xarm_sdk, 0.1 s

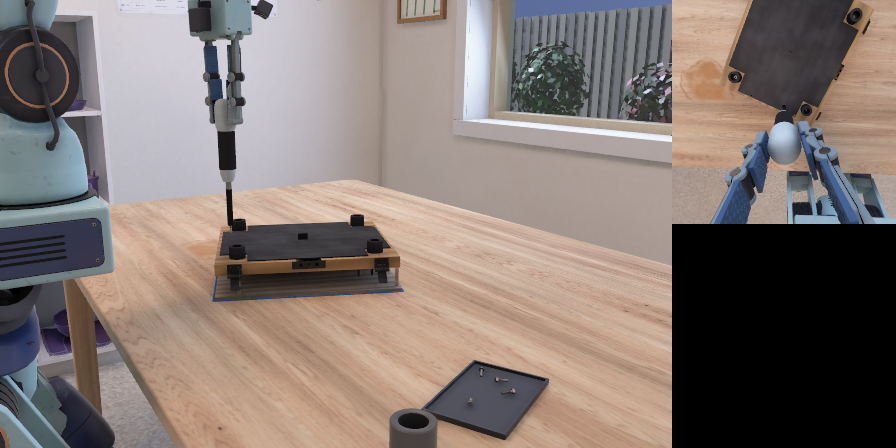R 359 201 301, 1 0 -100, 30 -95 0, 36. Base. Camera -43 -867 375, 48 84 -24, 87 -50 -1
arm.set_servo_cartesian([358.9, 201.1, 300.5, 179.8, -0.8, 17.5])
arm.set_gripper_position(220)
base.move(0.0, 0.0, 0.0)

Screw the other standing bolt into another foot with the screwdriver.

arm.set_servo_cartesian([350.5, 167.1, 303.5, 179.5, -0.5, 17.5])
arm.set_gripper_position(161)
base.move(0.0, 0.3, 0.0)
